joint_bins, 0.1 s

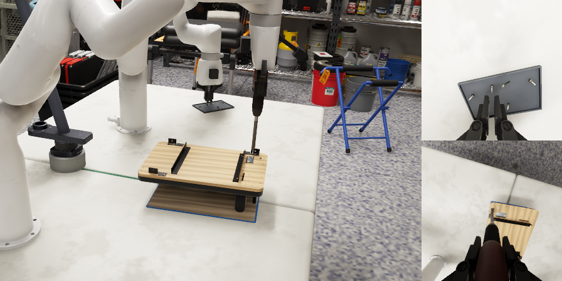R joints 14 35 44 66 -24 86 38, 527 75 294, 2 1 -100, 26 -97 -1, 34. L joints -23 4 -38 147 8 31 57, 246 657 50, 2 -4 -100, 82 57 -1, 8. Camera 670 -1010 610, -22 89 -40, 96 26 5

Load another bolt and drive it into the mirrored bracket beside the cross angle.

128 128 128 128 128 128 128 0 128 128 128 128 128 128 128 26
